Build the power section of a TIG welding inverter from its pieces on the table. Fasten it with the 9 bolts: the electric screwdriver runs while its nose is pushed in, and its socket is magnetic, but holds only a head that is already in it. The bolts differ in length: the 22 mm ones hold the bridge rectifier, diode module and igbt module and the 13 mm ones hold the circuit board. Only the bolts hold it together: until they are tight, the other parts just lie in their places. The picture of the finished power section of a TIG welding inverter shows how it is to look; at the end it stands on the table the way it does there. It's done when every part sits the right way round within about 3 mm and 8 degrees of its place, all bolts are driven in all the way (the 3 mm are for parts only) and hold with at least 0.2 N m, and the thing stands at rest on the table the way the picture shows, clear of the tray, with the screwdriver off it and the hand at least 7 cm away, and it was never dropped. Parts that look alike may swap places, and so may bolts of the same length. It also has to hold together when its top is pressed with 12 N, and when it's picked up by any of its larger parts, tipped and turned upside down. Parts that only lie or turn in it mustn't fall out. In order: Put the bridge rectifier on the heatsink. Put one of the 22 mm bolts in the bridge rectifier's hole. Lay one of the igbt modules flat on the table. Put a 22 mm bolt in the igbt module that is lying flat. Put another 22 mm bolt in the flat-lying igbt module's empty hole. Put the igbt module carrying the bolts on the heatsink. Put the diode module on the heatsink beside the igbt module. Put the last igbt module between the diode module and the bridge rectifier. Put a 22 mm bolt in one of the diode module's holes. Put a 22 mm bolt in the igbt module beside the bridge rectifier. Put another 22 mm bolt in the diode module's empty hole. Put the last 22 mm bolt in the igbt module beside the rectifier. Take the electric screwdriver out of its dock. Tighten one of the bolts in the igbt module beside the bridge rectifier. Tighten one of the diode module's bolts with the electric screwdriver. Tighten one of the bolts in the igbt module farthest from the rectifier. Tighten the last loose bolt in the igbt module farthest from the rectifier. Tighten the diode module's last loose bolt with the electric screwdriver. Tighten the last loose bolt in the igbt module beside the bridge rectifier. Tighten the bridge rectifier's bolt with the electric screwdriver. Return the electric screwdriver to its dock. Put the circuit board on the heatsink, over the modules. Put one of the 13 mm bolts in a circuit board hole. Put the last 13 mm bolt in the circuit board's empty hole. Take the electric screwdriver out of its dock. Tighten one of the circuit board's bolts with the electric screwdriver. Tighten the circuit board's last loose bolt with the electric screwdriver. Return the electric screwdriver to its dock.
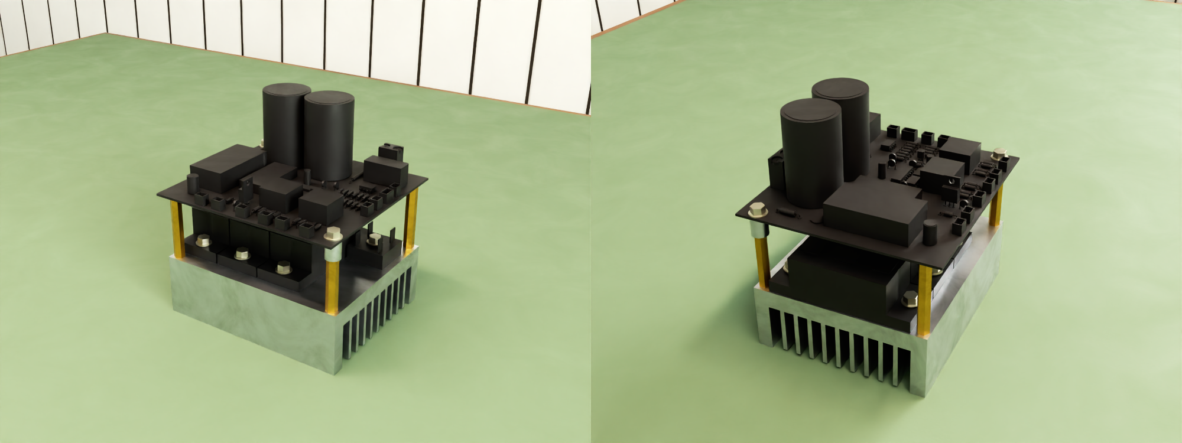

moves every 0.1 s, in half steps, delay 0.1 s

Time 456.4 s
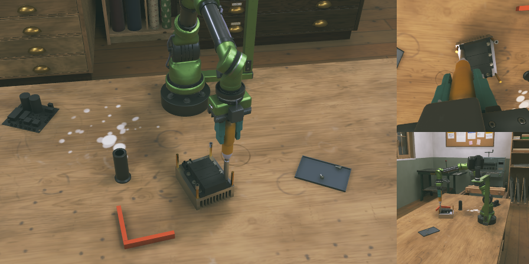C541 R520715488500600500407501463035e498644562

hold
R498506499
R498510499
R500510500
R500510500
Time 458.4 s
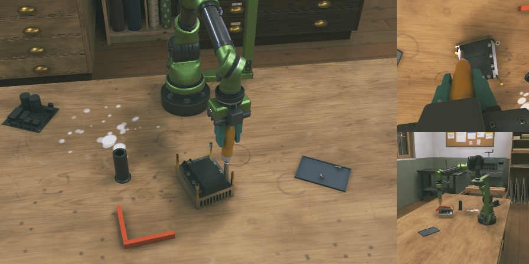C541 R520717488501600500407501463035e498645562

hold
R498514499
hold
hold
R499514502
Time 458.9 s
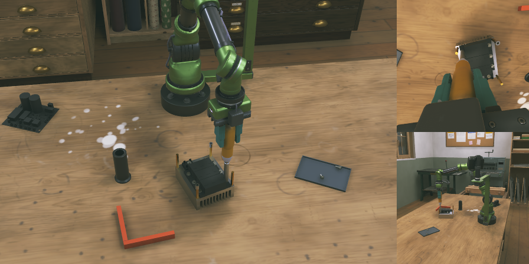C541 R520718488501600500407501463035e499645562

hold
hold
hold
hold
R498514499
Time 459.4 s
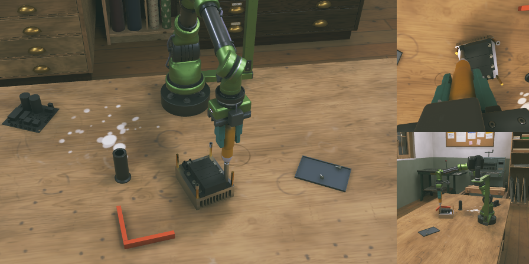C541 R520718488501600500407501463035e499645562

hold
hold
hold
hold
hold
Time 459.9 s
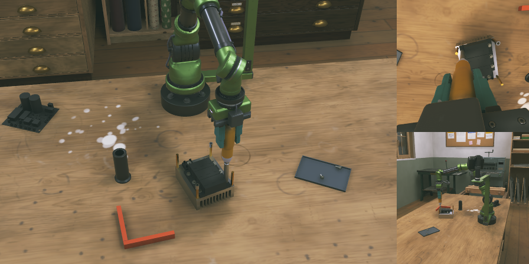C541 R520718488501600500407501463035e499645562

R499514502
hold
hold
hold
hold
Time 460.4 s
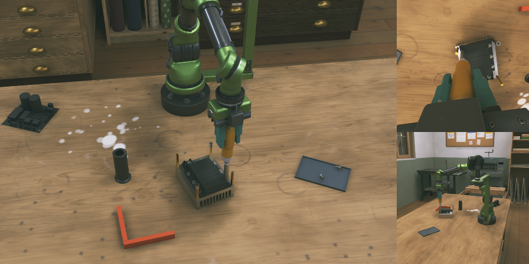C541 R520718488501600500407501462034e499645562

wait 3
R498512499
R498508499
R498502499
R498492499
R496482503
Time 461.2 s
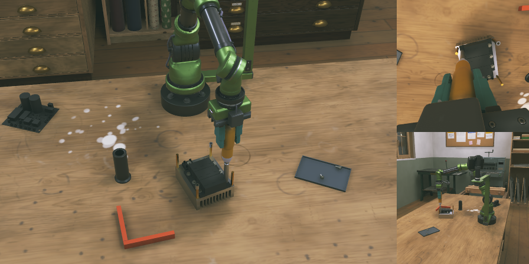C541 R520718488501600500407501463034e499645562

R494468508
R491454513
R491458518
R490468520
R490480520
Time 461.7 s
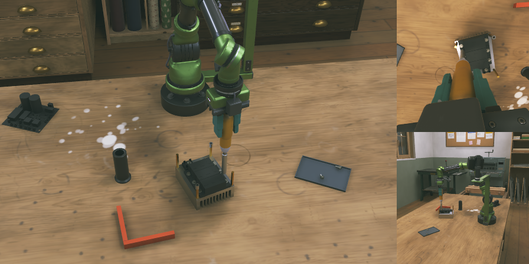C541 R518710491500600500407501463034e498643565

R493488514
R496494507
hold
hold
hold
hold
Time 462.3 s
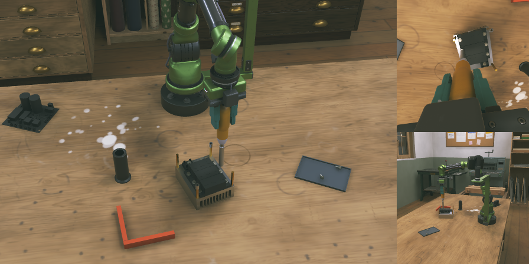C541 R517707494500600500407501463034e497641569

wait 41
R499500502
R496506507
R496514512
R496520512
R497520505
R499518502
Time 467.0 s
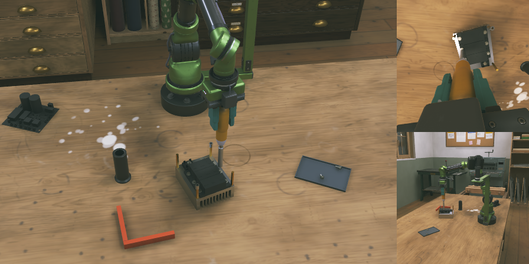C541 R516710496500600500407501463034e496641570

R499516502
R500512500
R500508500
R500506500
R500504500
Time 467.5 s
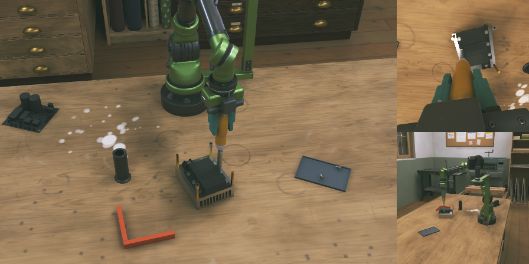C541 R516715496500600500407501463034e496641570

R502506501500500500500
R505506503
R508504502
R508502502
R502502501
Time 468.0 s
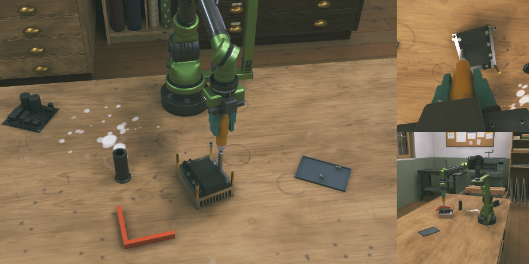C541 R516715496500600500407500463034e497641570

R497502501
R496502500
R494502499
hold
R497502501
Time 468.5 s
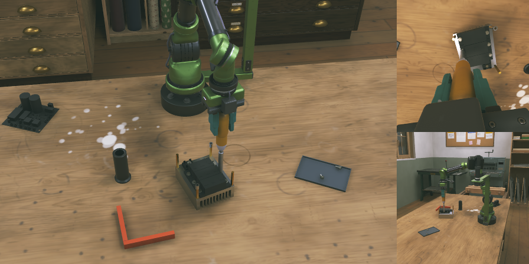C541 R516715496501600500407501463034e496641570

hold
R499504502
hold
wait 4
R499506502
R499510502
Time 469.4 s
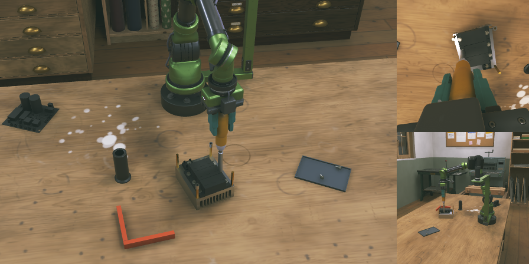C541 R516715496501600500407501463034e496641570

R499510502
R499510502
R500510500
R500510500
R500510500
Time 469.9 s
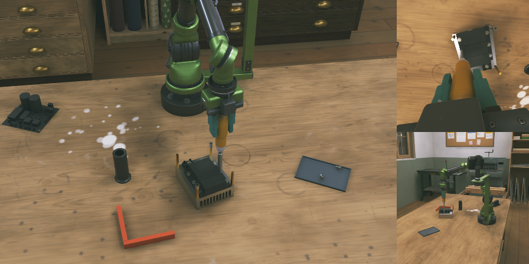C541 R516716496501600500407501463034e496641570

R500510500
R499510502
R499512502
hold
hold
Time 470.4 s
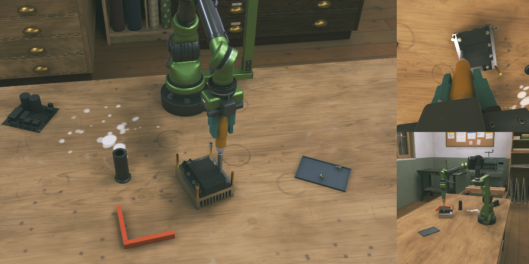C541 R516717496501600500407501463034e496641570

hold
hold
hold
hold
R500510500
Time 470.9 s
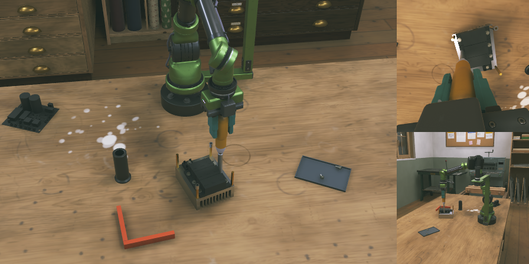C541 R516717496501600500407501463034e496641570

R500512500
hold
R499512502
R499514502
hold
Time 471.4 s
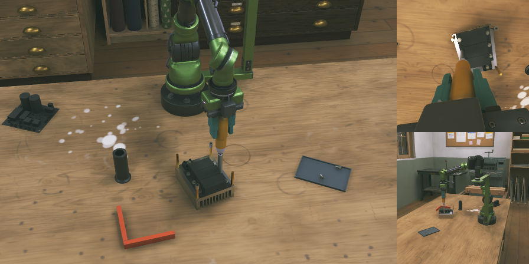C541 R516717496501600500407501463034e496641570

hold
hold
R500514500
hold
hold
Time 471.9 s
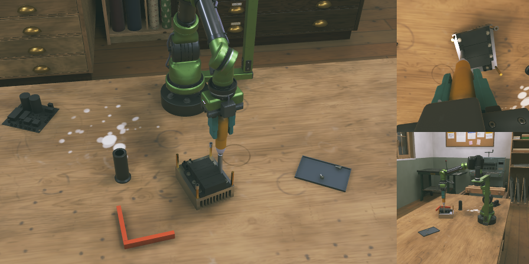C541 R516718496501600500407501463034e496641569

hold
hold
hold
R499514502
hold
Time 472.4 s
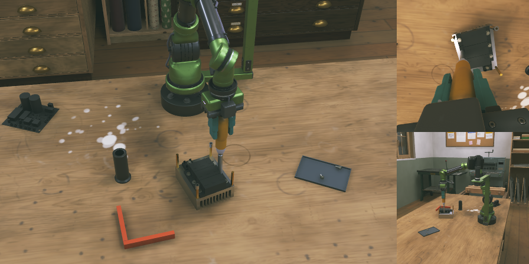C541 R516718496501600500407501463034e496641569

hold
hold
R500514500
R500516500
hold
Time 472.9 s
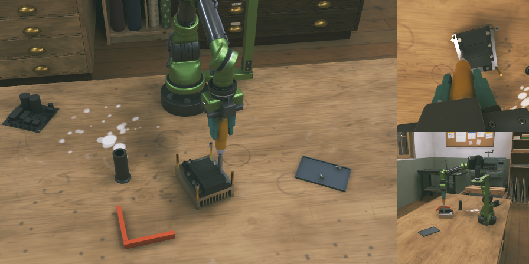C541 R516718496501600500407501463034e496641569

hold
R499514502
hold
hold
hold
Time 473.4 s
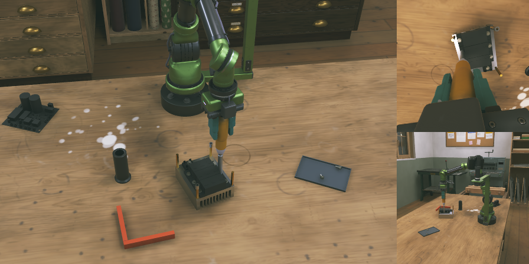C541 R516718496501600500407501462034e496641569

hold
hold
R498510499
R498508499
R497500501
R499490502
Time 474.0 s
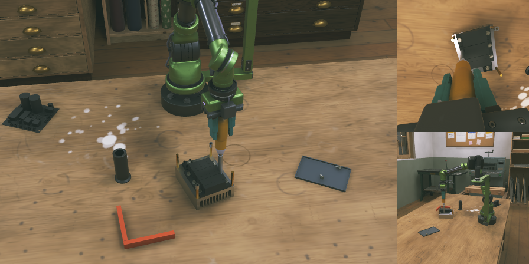C541 R516718496501600500407501463034e496641569

R498480504
R495466509
R492456516
R491462518
R488472519
